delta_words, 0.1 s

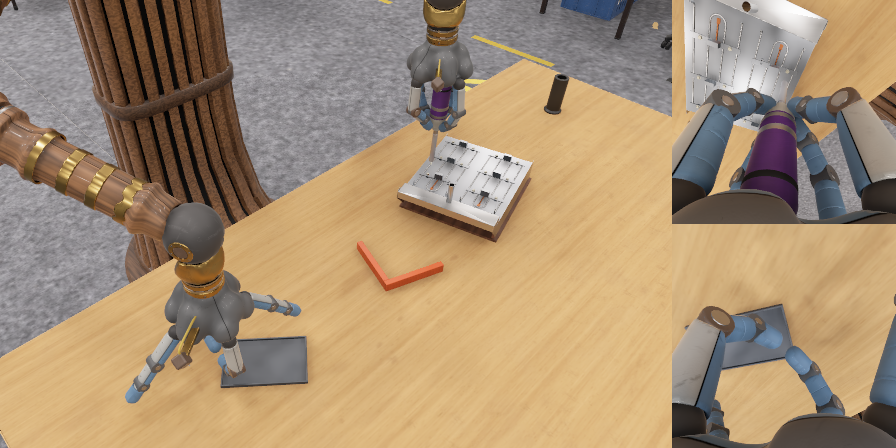R -190 813 560, -1 100 0, -58 0 82, 13, tips 0 -16 163, 146 0 158, 0 16 163, -146 0 157. L 213 667 1054, 5 100 0, -82 4 -57, 17, tips 0 19 176, 22 -3 178, -4 -18 176, -15 2 177. Base. Camera 1630, 0 68 74, 100 0 0

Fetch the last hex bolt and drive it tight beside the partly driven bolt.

R right 0 open 1t500500500i499500500m500500500r499500499 L right 14 up 11 near 9 tipaway 0 close 15t500484490i470502481m504524484r526499482 B500500500
